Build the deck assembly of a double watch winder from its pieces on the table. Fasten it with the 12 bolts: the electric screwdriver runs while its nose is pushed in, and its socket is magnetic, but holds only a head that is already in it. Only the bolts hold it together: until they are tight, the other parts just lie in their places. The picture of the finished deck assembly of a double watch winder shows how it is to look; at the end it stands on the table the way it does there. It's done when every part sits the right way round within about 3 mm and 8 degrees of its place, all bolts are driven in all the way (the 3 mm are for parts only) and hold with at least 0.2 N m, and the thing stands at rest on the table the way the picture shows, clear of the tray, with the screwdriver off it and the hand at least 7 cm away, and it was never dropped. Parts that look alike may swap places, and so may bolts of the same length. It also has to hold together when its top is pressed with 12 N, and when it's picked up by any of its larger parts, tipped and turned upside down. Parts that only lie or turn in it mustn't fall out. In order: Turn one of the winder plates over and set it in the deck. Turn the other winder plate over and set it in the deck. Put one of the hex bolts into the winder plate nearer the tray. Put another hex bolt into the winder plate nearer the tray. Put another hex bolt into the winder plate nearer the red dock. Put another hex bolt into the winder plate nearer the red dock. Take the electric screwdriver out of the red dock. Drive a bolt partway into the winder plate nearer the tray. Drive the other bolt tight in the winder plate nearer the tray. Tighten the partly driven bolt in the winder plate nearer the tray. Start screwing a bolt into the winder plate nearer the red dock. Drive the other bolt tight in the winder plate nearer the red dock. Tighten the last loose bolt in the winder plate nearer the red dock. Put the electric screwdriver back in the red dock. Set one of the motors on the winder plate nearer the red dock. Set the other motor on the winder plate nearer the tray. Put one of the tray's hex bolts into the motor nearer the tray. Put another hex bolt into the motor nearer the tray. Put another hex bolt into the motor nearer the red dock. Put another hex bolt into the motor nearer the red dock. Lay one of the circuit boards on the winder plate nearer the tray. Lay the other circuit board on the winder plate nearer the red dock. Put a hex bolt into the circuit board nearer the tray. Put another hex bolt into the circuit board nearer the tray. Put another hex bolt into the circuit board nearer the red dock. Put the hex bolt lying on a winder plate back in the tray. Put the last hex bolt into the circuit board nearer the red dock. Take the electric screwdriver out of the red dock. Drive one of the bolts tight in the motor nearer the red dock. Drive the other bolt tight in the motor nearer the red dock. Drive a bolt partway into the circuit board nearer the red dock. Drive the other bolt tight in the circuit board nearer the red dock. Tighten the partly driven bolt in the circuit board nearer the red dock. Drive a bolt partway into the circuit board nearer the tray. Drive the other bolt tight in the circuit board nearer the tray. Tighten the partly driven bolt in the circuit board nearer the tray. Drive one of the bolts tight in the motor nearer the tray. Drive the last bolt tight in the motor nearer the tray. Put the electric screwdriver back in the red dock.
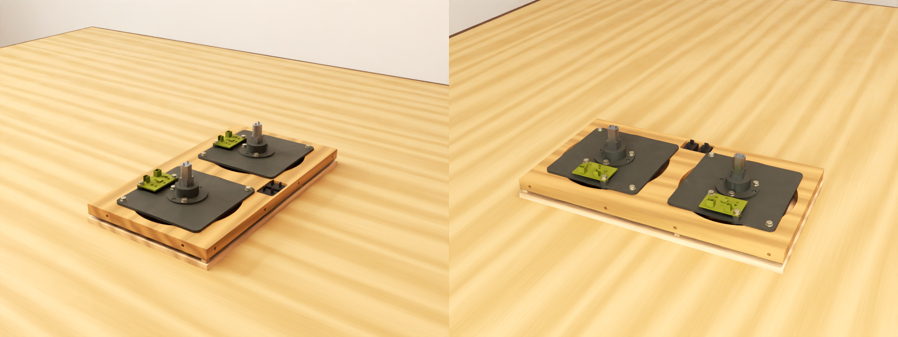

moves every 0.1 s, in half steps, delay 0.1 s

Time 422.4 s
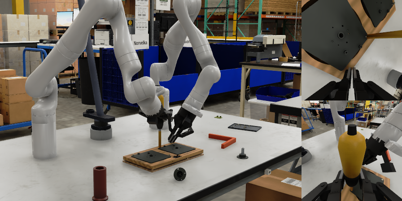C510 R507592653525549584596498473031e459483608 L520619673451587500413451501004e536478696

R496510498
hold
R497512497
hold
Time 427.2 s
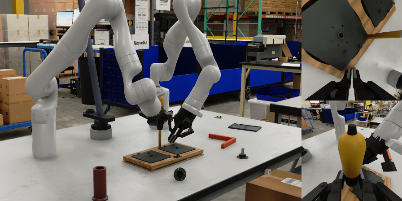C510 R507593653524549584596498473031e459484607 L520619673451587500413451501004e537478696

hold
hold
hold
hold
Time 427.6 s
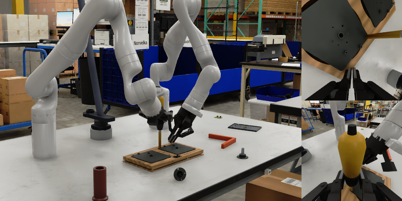C510 R507593653524549584596498473031e459484608 L520619673451587500413451501004e537478696

hold
hold
hold
hold
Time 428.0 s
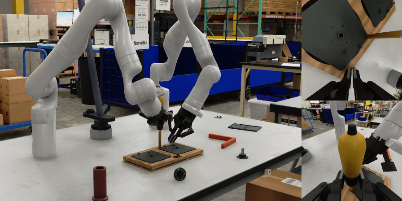C510 R507593653524549584596498473031e459484608 L520619673451587500413451501004e537478696

hold
hold
hold
hold
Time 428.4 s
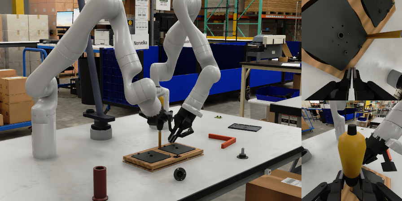C510 R507593653524549584596498473031e459484607 L520619673451587500413451501004e537478696

hold
hold
hold
hold
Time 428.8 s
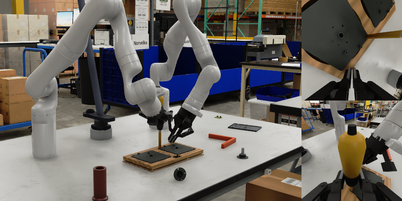C510 R507593653524549584596498473031e459484607 L520619673451587500413451501004e537478696

hold
R499506499
R499500499
R499488499
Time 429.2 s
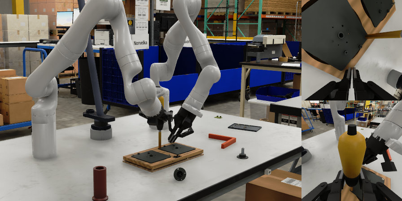C510 R507592653524549584596499473031e459484608 L520619673451587500413451501004e537478696

R496478498
R497466500
R499460499 L496506501
R500472500 L496502501
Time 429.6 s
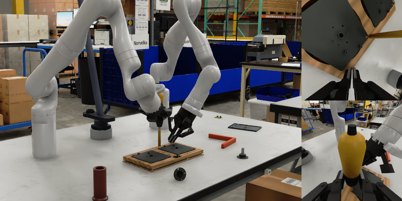C510 R507587653524550583596499472031e455479610 L520619673451587500413451501004e537478696

R501484499 L497494503
R501492499 L500480503
L504462499500502500500
R503494500 L507450502497506497500
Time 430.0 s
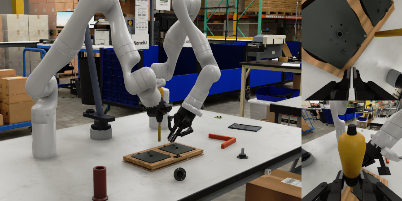C510 R507584652524549583596499473031e454478611 L520616673450587501413450501005e535476699

R508490500 L508444512493514493500
R525474501 L503448527484530482500
R544462500 L496458539477546472500
R565458500 L491468541474558464500
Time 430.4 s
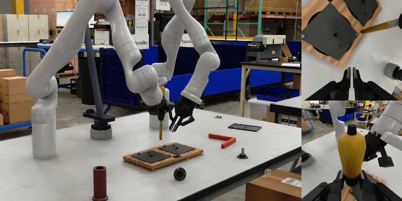C510 R511581652524549584596499473031e454477612 L522605677459591500411460519005e527465713

R581466499 L490476534473564459500
R584486499 L489484518477566458500
R581506501 L487490504484564460500
R571524500e550546498 L488494487489560461500e442490526
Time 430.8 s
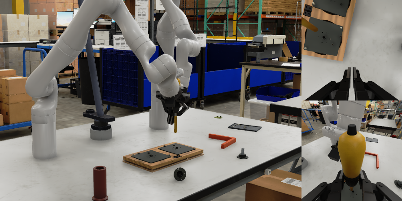C510 R527576652523550583596500473031e461483613 L520601683485599496423491564005e515457729

R559532502 L488498476493558463500
R548536502 L490500466497556465500
R533532500 L490504454500556465500
R521526499 L491508446503556462500
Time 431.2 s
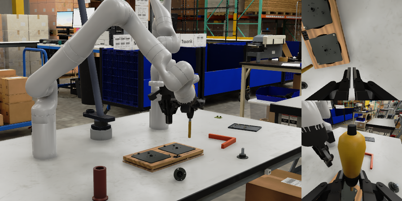C510 R540583652524549584596499473031e469492612 L518600677508599492457510590005e504458728

R513518499 L491512432506556459500
R504512499 L489514418510558458500
L488518410513556458500e406554426
R499502499 L489522409516550461500
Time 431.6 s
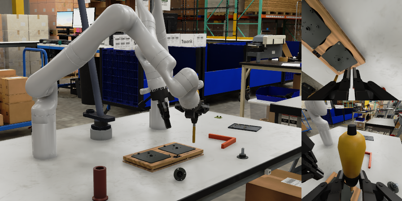C510 R542586652524549584596499473031e471494612 L516602662532594489501511599005e488465715

L494530426512538469500
L496538449508524479500
L501542472503514489500
R500498500 L506540486
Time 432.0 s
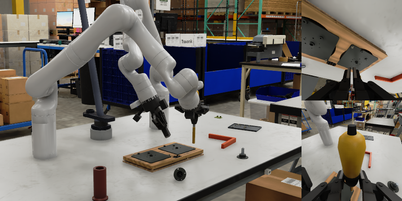C510 R542587652524549584596499473031e471494612 L515609648547587487527500596005e477476703

L507534496
L504524499500500500500
L501512499
hold
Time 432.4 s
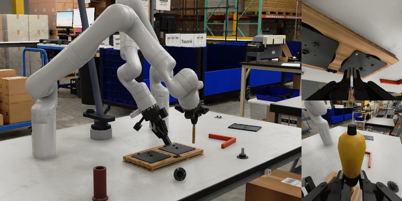C510 R542586652524549583596499473031e471494612 L516615647548587487528499596005e475480700

hold
hold
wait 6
R501502499
R501510499 L500502500
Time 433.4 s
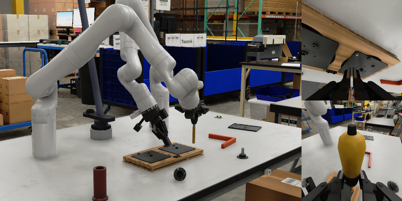C510 R542587652524549583596499473031e471494612 L516615647548587486528500596005e475480700

R501514499 L500506500
R501514499 L500512500
R501508499 L500514500
R500508500 L500514503
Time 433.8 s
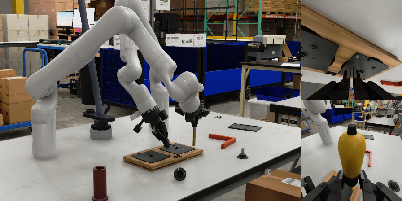C510 R542590652524549584596499473031e472496611 L516618647548587487528500596005e474481698

R499506501 L500512503
R499508501 L500510503
R500506500 L501514504
R499506499
